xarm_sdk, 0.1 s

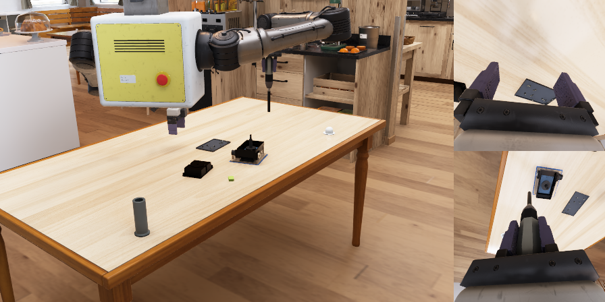R 430 -329 394, 0 0 -100, -10 99 0, 31. L 550 102 97, 0 0 -100, 100 -6 0, 94. Base. Camera -1434 -518 733, 92 18 -34, 18 -98 -3
right.set_servo_cartesian([429.6, -329.1, 394.0, 179.8, 0.1, -174.2])
right.set_gripper_position(277)
left.set_servo_cartesian([550.3, 102.0, 96.5, -179.9, 0.0, 86.7])
left.set_gripper_position(850)
base.move(0.0, 0.0, 0.0)

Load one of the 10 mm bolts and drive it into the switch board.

right.set_servo_cartesian([429.1, -329.7, 394.9, 179.8, 0.0, -174.2])
right.set_gripper_position(0)
left.set_servo_cartesian([549.8, 101.2, 96.5, -180.0, 0.1, 86.7])
base.move(15.4, 27.1, -6.3)
